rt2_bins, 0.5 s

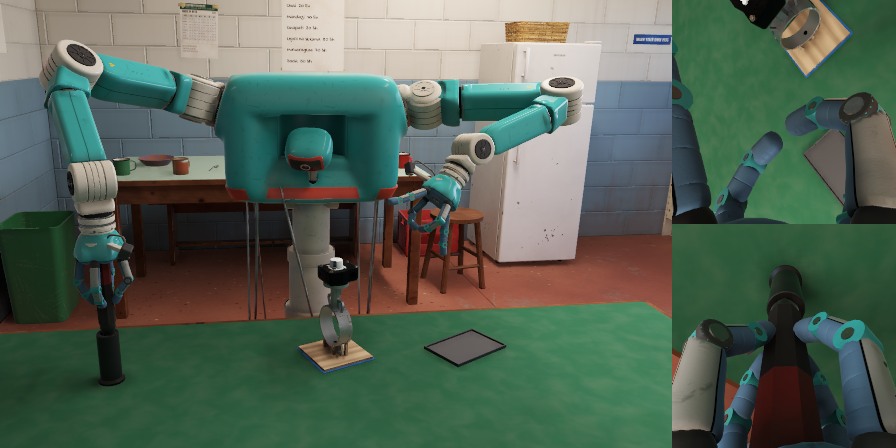R 487 -391 165, 0 1 -100, 0 -100 -1, 21, tips 0 -17 123, 18 0 122, 0 18 123, -16 0 123. L 358 201 247, 33 -60 -73, -91 -42 -7, 9, tips 0 11 111, 90 0 114, 0 -11 111, -90 0 114. Base. Camera 1522 -62 587, -96 8 -27, 8 100 1

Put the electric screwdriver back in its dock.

0 128 128 122 128 128 128 243 128 128 127 127 128 127 128 128 127 128 128 128 128 128 128 128 128 128 237 128 128 128 128 128 128 128 128 128 128 128 128 128 128 128
